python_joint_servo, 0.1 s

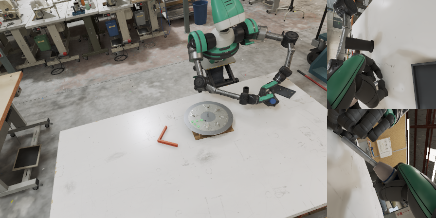R joints 59 11 -44 66 105 -36 -107, 677 99 45, 62 53 -58, -18 82 55, 0, tips 35 64 103, 20 37 69, 5 36 69, -9 31 65, -21 30 63. L joints 88 57 -90 100 119 -46 -105, 542 114 -2, 47 -25 -85, 46 89 0, 0, tips 18 -37 104, 19 -55 105, 7 -43 70, -10 -40 62, -21 -39 56. Torso joints 148. Base. Camera 1562 -770 1064, -75 12 -66, 26 96 -13
right.servo_j([1.037, 0.192, -0.763, 1.151, 1.832, -0.637, -1.869])
right.gripper.move(0.000)
right.move_thumb(0.035, 0.064, 0.103)
right.move_index(0.020, 0.037, 0.069)
right.move_middle(0.005, 0.036, 0.069)
right.move_ring(-0.009, 0.031, 0.065)
right.move_little(-0.021, 0.030, 0.063)
left.servo_j([1.541, 0.995, -1.562, 1.743, 2.072, -0.796, -1.827])
left.gripper.move(0.000)
left.move_thumb(0.018, -0.037, 0.104)
left.move_index(0.019, -0.055, 0.105)
left.move_middle(0.007, -0.043, 0.070)
left.move_ring(-0.010, -0.040, 0.062)
left.move_little(-0.021, -0.039, 0.056)
torso.move(0.148)
base.move(0.000, 0.000, 0.000)

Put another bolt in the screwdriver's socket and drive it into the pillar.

right.servo_j([1.014, 0.153, -0.681, 1.142, 1.738, -0.689, -1.841])
right.move_thumb(0.034, 0.066, 0.102)
right.move_index(0.020, 0.044, 0.058)
right.move_middle(0.005, 0.044, 0.058)
right.move_ring(-0.011, 0.041, 0.053)
right.move_little(-0.021, 0.039, 0.047)
left.servo_j([1.538, 0.994, -1.563, 1.741, 2.072, -0.794, -1.830])
left.gripper.move(0.002)
left.move_thumb(0.018, -0.034, 0.106)
left.move_index(0.018, -0.060, 0.108)
left.move_middle(0.006, -0.043, 0.074)
left.move_ring(-0.010, -0.041, 0.065)
left.move_little(-0.021, -0.039, 0.059)
